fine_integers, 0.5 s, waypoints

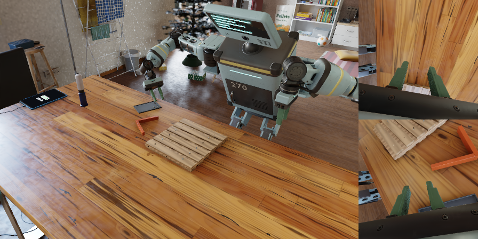R 330 -444 83, 29 67 -68, 87 -48 -10, 34. L 432 279 266, -1 0 -100, 100 -4 -1, 41. Base. Camera 1392 498 818, -68 -51 -53, -60 80 1
33034,-44423,8318,-21817,-12317,-8652,3416,43175,27938,26649,-22634,-21774,125,4150,0,0,0

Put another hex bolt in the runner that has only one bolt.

31685,-49816,5317,-20653,-12847,-10750,3416,43180,27933,26684,-22626,-21783,96,4150,5,-13,0
